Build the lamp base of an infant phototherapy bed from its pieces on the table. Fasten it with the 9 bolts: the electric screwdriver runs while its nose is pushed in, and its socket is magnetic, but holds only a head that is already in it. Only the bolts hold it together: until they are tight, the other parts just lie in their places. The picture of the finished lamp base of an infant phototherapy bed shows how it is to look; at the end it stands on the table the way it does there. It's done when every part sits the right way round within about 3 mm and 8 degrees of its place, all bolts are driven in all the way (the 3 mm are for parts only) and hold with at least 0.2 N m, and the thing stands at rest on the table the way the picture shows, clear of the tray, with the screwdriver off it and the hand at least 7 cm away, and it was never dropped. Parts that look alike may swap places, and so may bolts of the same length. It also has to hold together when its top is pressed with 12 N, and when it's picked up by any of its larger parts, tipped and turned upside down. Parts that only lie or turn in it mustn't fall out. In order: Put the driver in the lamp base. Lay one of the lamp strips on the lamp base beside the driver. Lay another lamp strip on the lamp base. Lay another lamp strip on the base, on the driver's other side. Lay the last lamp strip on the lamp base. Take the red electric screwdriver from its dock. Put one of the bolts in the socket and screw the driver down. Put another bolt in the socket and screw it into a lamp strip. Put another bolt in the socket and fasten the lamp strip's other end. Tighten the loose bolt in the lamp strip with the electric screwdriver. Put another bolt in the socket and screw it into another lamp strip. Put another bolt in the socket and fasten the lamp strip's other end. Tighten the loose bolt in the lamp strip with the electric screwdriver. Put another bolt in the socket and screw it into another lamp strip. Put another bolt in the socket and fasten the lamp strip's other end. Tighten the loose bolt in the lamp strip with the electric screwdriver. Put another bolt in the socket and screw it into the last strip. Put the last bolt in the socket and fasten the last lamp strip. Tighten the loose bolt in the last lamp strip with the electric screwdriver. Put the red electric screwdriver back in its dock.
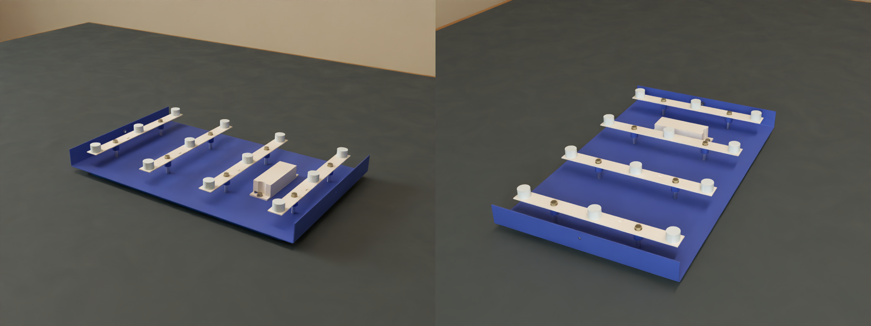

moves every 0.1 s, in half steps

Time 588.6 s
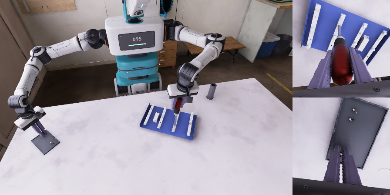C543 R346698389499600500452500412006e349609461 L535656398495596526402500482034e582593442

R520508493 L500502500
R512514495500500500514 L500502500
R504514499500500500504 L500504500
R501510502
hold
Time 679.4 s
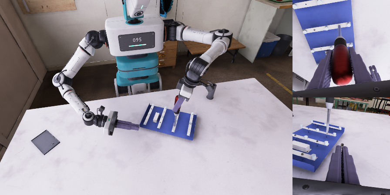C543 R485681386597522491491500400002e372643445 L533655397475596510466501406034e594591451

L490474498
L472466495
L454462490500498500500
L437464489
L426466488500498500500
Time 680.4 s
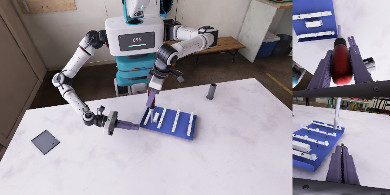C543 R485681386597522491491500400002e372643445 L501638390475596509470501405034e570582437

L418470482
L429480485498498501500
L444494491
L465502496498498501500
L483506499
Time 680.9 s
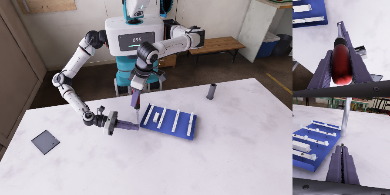C543 R485681386597522491491500400002e372643445 L483635387474596509472501404034e554580433

L494504500
hold
hold
L500498500
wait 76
L500500500
L501502502
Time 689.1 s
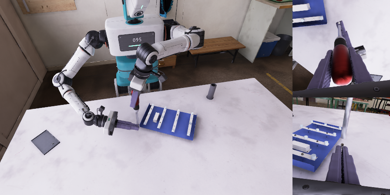C543 R485681386597522491491500400002e372643445 L482636387474596508472501404034e553580433

L503506500
L503508497
L503510497
L506512498
L504510499
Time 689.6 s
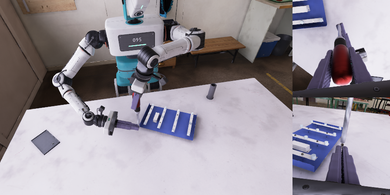C543 R485681386597522491491500400002e372643445 L483639386474596508472501404034e554582433

L503506500
L500504500
L500504500
L500504500
hold
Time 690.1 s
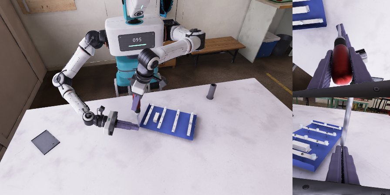C543 R485681386597522491491500400002e372643445 L483640386474596509472501404034e554583433

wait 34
R500500500500500500514
R500500500500500500510
hold
hold
hold
R498500501
hold
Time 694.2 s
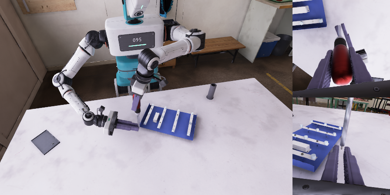C543 R485681386597522491491500400012e372643445 L483641386474596508472501404034e555583433

R494500502
R488502505 L500494500
R473504502498500504503 L501492502
R456504501498498510500 L504490502
R435504498496496517500 L516490500500504500500
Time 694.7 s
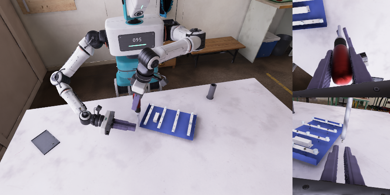C543 R479682386596525491491499400015e369641447 L484639386474596508472501404034e555582433

R419508496494496524494 L530494501500508500500
R410510494491494529500 L545498503500510500500
R404512491491494532500 L558502505499514498500
R403514489492494533500 L566504506500516497500
R401512490493492535500e477446507 L569504506502516499500
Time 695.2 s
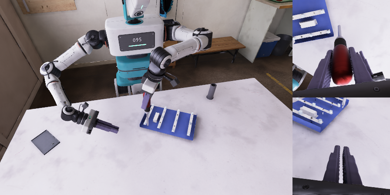C543 R454685384586550492498489401008e359627450 L497640387476597511461501408034e564583435

R400510492492492536500 L569504503500516500500
R400510492492492533500 L568504502500516500500
R398510493495490534500 L568504502502516499500
R398510493493490535500 L568504502502516499500
R398508493493490535500 L569504503500516500500
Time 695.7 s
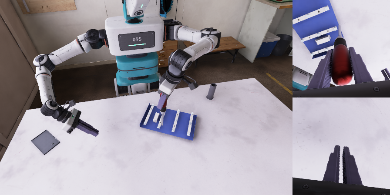C543 R425688381566575494511483402008e354616452 L516641388478596515447501415034e575585439

R398506493496488535500 L568502505500516500500
R399506490498488534500 L566502506500516500500
R399506490496488532500 L566506503500516500500
R397504492498488534500 L569506503500516500500
R396504490499486535500 L572504506500516500500
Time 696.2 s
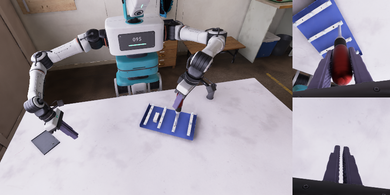C543 R396689379539592497527485405008e353612452 L536643389480596518434501425034e584587444

R397504489499486535500 L569504506500516500500
R397506489501486534500 L566506503502516499500
R401508490501488531500 L556510504502514499500
R408508492499488530500 L544516502500510500500
R427514495500490527500 L530520503500506500500
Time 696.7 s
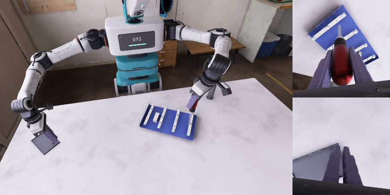C543 R368691376510600500542496410008e355612449 L552646391483596521425501434034e589589447

R448520495500492518500 L514522504
R469522495499494511500 L504520502499502498500
R485520498 L498514501
R494514500 L497506500500500500500
hold
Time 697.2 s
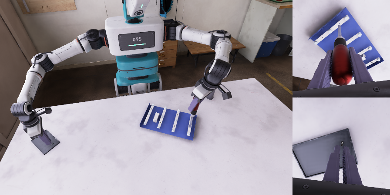C543 R360695375500600500546500411008e356613448 L554651391483596521424501436034e590591448

hold
hold
hold
hold
hold
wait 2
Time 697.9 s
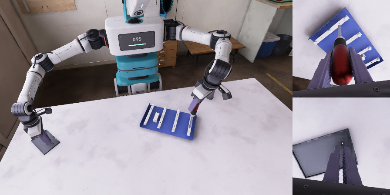C543 R360696375500600500546500411008e356613448 L554651391483596521424501435034e590591448

hold
hold
hold
hold
hold
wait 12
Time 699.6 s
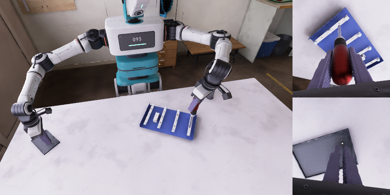C543 R360696375500600500546500411008e356613448 L554651391483596521424501435034e590591448

hold
hold
hold
hold
hold
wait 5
